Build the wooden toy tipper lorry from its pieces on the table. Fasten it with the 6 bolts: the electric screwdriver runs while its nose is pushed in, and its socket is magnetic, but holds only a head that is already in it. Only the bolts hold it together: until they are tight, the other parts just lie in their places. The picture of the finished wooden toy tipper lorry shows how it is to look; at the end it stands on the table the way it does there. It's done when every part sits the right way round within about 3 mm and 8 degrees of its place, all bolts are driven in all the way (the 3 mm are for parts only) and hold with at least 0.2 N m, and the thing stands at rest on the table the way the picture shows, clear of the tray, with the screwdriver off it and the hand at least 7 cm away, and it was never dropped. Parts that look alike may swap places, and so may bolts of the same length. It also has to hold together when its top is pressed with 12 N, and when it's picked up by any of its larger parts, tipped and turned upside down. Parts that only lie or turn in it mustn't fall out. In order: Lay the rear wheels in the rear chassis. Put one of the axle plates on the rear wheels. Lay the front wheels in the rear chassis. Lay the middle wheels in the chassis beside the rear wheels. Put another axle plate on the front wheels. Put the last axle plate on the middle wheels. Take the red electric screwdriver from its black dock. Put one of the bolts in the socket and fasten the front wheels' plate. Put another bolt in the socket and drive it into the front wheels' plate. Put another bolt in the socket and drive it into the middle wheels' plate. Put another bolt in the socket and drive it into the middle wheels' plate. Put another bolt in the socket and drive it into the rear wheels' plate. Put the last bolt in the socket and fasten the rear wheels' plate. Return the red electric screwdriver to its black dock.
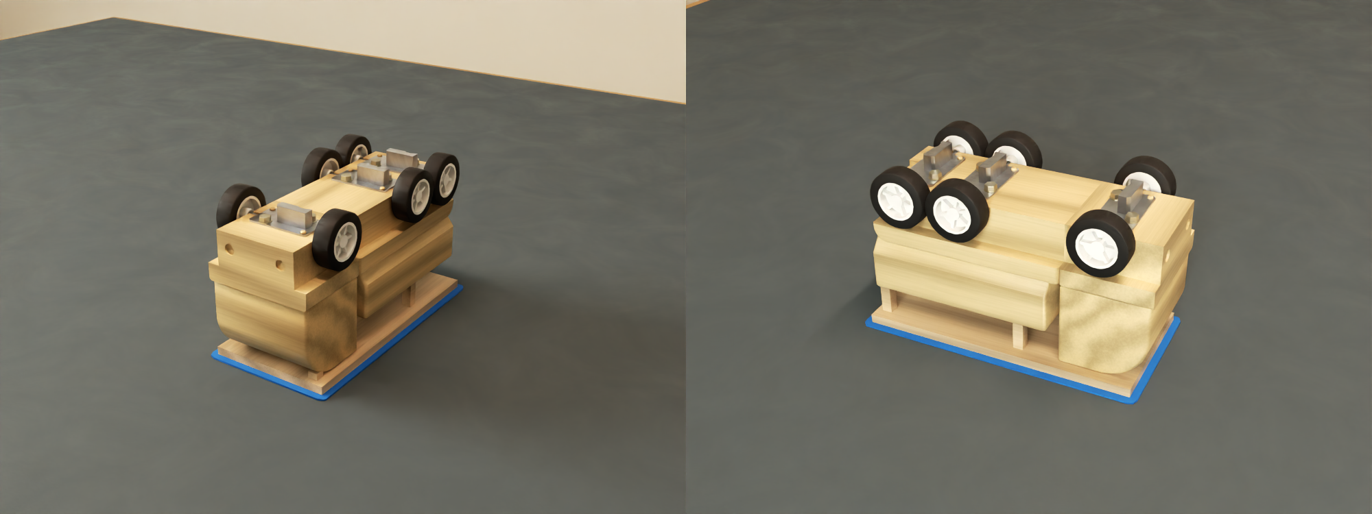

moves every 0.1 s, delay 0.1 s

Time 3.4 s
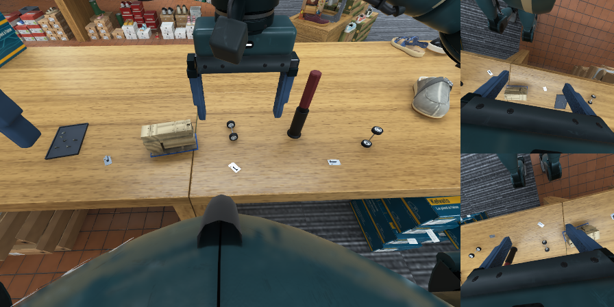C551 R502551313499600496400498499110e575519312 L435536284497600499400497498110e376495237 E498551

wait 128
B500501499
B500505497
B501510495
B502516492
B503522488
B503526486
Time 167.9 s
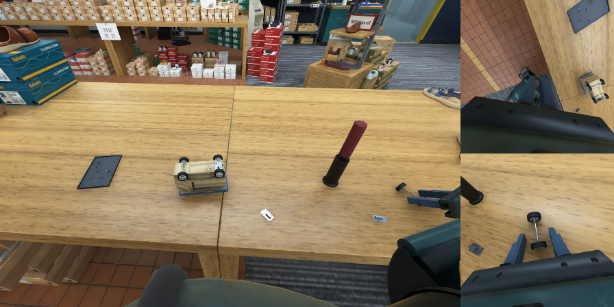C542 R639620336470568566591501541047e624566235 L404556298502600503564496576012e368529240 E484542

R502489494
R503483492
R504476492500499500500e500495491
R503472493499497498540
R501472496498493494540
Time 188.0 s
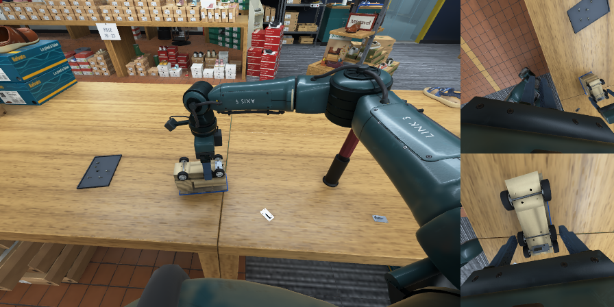C542 R483604354498600501492499600085e552538328 L404556298502600503564496576012e368529240 E484542

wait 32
R500497500
R500491500
R500483500
R500477500
R499477500
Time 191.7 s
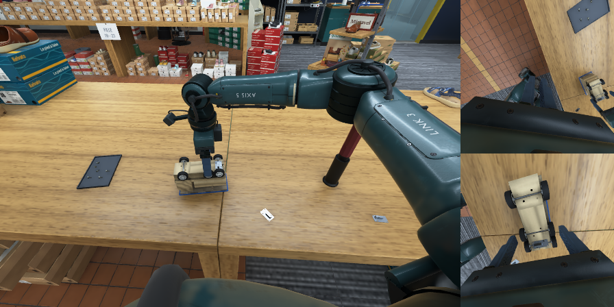C542 R483598354497600501492499600085e553536328 L404556298502600503564496576012e368529240 E484542

R499482500
R499488500
hold
R500499500
hold
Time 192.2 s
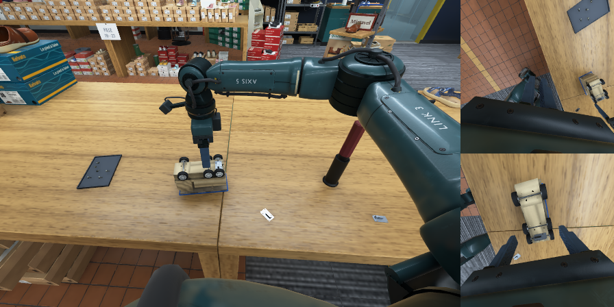C542 R483591354498600501492499600085e553532328 L404556298502600503564496576012e368529240 E484542

hold
B500501499
B501504495
B502509489
B503515483
B504521477
B505526471
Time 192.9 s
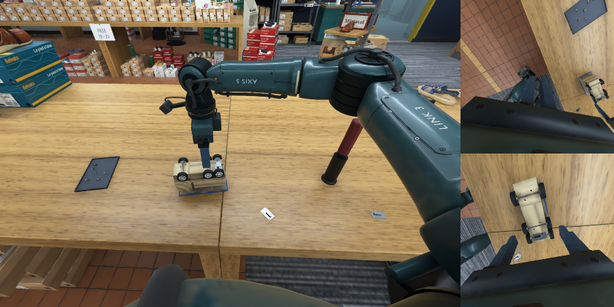C542 R483591354497600501492499600085e553532328 L404556298502600503564496576012e368529240 E484542

B506530467
B507532464
B507533462
B507534461
B507534461
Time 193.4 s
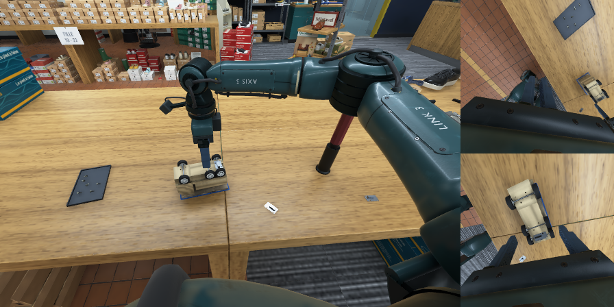C542 R483591354497600501492499600085e553532328 L404556298502600503564496576012e368529240 E484542

B507533463
B506530466
B506527469
B505523474
B503518480
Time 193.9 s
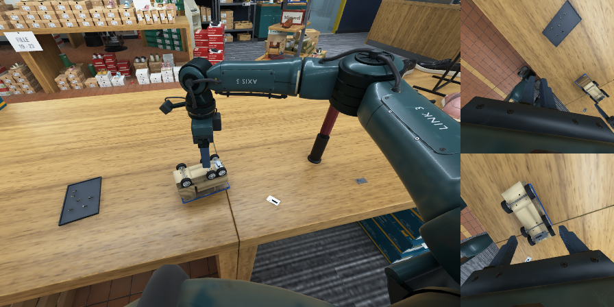C542 R483591354498600501492499600085e553532328 L404556298502600503564496576012e368529240 E484542

B502512486
B501506493
hold
hold
hold
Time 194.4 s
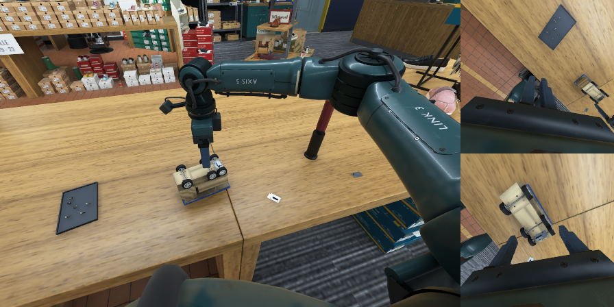C542 R483592354498600501492499600085e553532328 L404556298502600503564496576012e368529240 E484542

hold
hold
hold
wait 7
R500500500500500500460
R505500499500502500460
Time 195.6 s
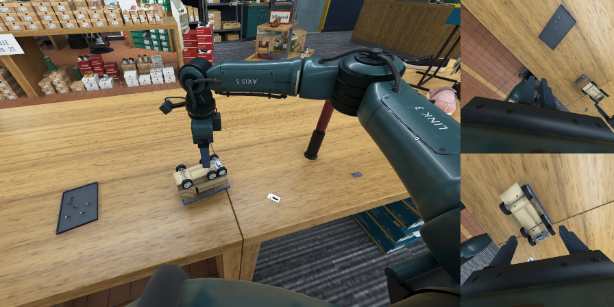C542 R483591354498600501492499600084e553532328 L404556298502600503564496576012e368529240 E484542

R511501497500504500460
R522501494500508500460
R532502491500513500460
R540504488500516500465
R545505487500517500500
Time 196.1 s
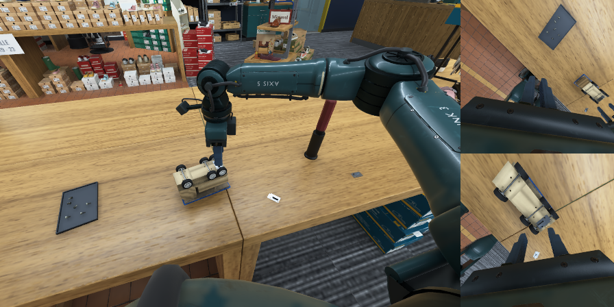C542 R494592351498600502508499600039e563532327 L404556298502600503564496576012e368529240 E484542

R546507487500518500500
R545510486499518500500
R543512487499517499500
R541513488500516499500
R539515488500515500500
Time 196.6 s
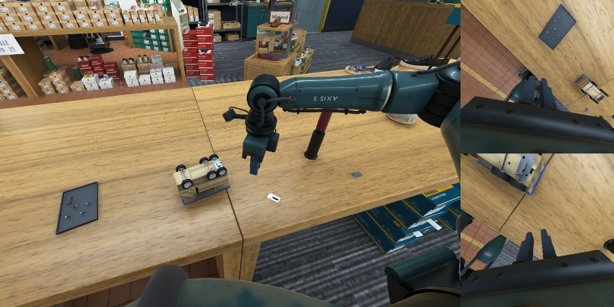C542 R519597343498600502540498592017e587534320 L404556298502600503564496576012e368529240 E484542

R536518488499514500500e531505480
R528520490500512500500
R519519493500508499500
R511516496500504499500
R505512499
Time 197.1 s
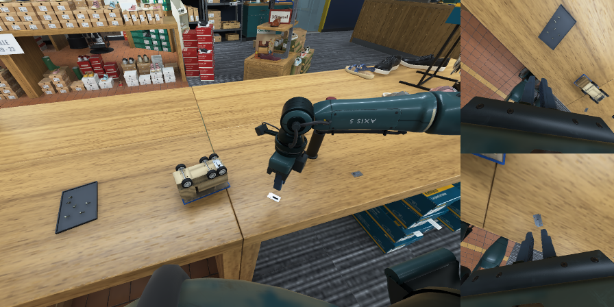C542 R535606337499600503559498581017e602537310 L404555298502600503564496576012e368529240 E484542

R501507500
hold
hold
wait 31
R500502501
R499505502
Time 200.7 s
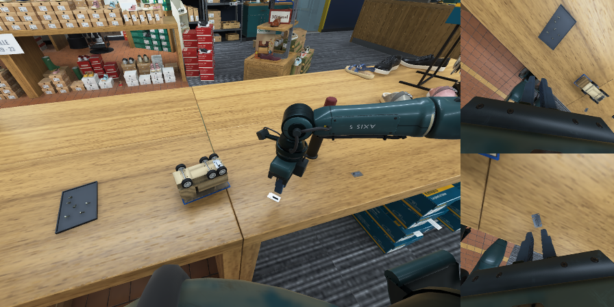C542 R536609337499600503559498581017e603538310 L404555298502600503564496576012e368529240 E484542

R498511502499499500500
R497516502499498500500
R497518502500498500500
R498518502500498500500
R499516502
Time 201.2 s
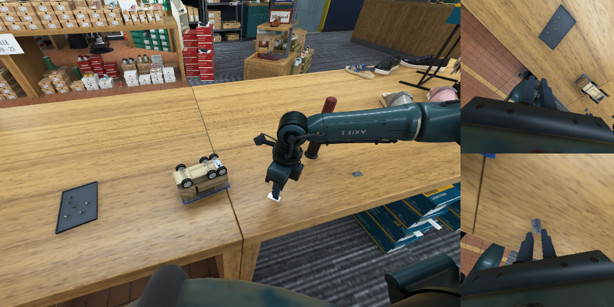C542 R535615338499600502557499582017e600541312 L404555298502600503564496576012e368529240 E484542

R500513501
R499509500
R499506500
R500504500
R500502500
